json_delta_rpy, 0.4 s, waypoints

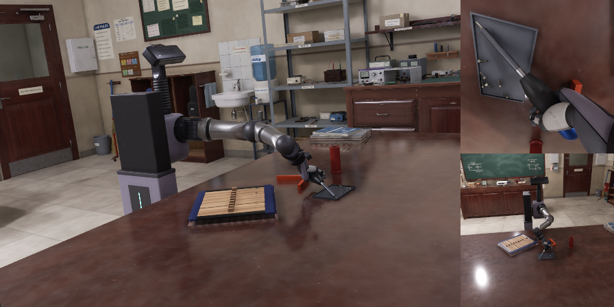R 75 -756 46, 80 -54 -25, -6 34 -94, 0, tips 13 41 102, 18 48 103, 3 36 103, -10 48 101. Base. Camera -1496 -1586 526, 76 61 -20, 60 -79 -11

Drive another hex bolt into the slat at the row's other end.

{"arm": {"position": {"x": 7.7, "y": -17.2, "z": 2.4}, "rotation": {"roll": 0.8, "pitch": -0.2, "yaw": -7.0}, "thumb": {"thumb_x": 0.2, "thumb_y": 8.1, "thumb_z": -3.1}, "index": {"index_x": -0.8, "index_y": -7.5, "index_z": -2.6}, "middle": {"middle_x": 0.8, "middle_y": -1.3, "middle_z": 0.0}, "ring": {"ring_x": 0.0, "ring_y": 0.2, "ring_z": 0.1}}, "base": {"forward": -0.1, "left": 0.0, "turn_left": 0.0}}
